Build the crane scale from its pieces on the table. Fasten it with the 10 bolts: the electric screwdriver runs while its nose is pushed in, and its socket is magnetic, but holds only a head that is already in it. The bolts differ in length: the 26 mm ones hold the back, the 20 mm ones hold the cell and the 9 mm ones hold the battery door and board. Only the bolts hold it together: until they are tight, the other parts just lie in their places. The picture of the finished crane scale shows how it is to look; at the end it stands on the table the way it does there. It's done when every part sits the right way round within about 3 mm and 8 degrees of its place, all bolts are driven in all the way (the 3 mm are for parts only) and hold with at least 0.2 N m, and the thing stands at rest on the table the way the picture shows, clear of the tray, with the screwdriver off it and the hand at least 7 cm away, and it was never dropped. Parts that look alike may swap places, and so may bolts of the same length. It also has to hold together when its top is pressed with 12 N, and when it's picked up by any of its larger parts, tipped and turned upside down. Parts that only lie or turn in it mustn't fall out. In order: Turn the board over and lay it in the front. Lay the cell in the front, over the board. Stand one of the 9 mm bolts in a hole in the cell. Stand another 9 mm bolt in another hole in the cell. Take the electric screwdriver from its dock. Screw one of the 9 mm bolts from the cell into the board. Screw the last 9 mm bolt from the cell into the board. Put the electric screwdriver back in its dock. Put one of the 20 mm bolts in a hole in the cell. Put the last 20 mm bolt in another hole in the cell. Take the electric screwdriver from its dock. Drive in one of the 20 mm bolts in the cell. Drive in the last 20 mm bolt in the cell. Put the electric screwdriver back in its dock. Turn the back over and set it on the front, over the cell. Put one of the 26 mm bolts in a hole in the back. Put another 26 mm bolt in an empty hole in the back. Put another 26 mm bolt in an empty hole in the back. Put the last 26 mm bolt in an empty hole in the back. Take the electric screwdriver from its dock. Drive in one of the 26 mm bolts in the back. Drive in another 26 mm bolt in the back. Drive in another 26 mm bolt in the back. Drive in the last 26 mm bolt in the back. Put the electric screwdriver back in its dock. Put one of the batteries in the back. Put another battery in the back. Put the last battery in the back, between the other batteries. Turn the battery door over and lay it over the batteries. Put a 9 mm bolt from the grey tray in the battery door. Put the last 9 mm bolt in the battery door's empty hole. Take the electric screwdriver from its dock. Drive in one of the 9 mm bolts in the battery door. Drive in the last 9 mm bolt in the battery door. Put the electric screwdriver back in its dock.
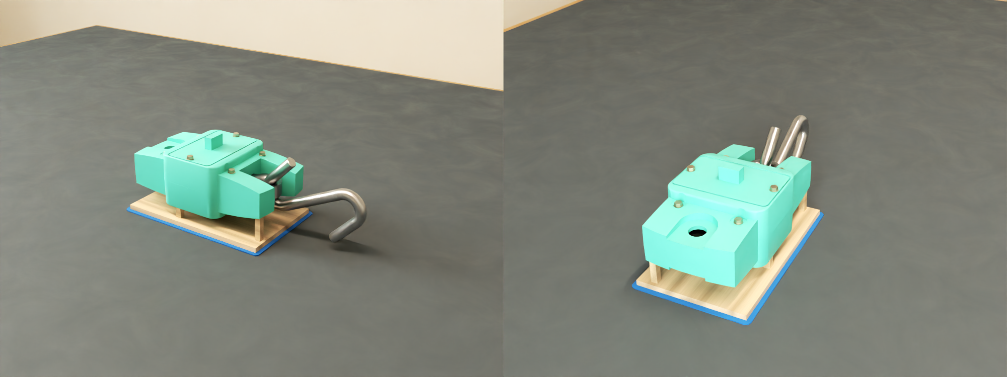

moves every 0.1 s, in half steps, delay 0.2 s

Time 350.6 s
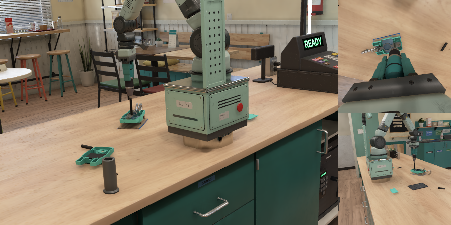C515 R456585717500600499476500403037e499464686

hold
hold
hold
hold
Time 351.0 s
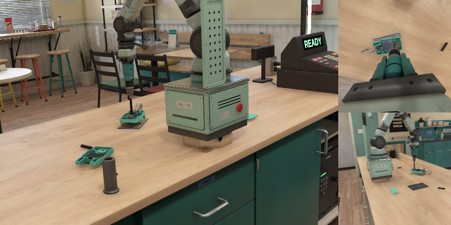C515 R456585717500600499476500403037e499464687

R500506500
hold
hold
hold
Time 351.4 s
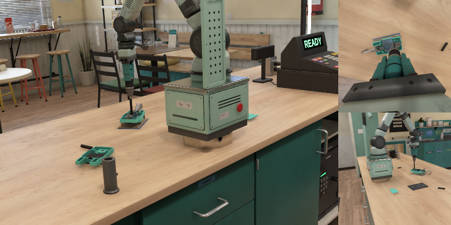C515 R456585717500600499476499403037e499464687

R502506501
hold
hold
R500506500
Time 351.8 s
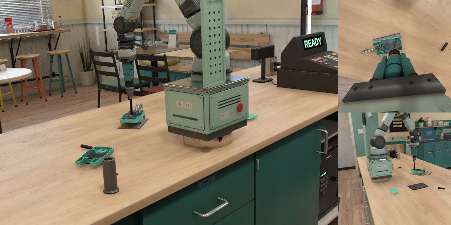C515 R456585717500600499476499403037e499464687

hold
hold
hold
hold
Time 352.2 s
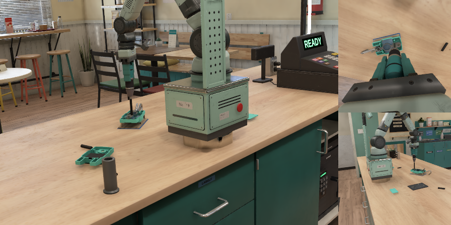C515 R456586717500600499476499403037e499464687

R500506500
hold
hold
hold
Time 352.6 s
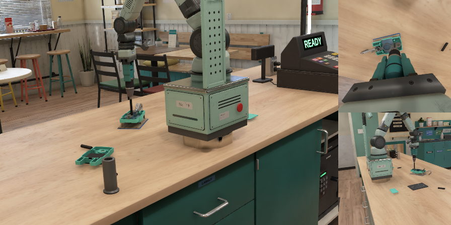C515 R456586717500600499476499403037e499464687

R500506500
hold
hold
R500506500
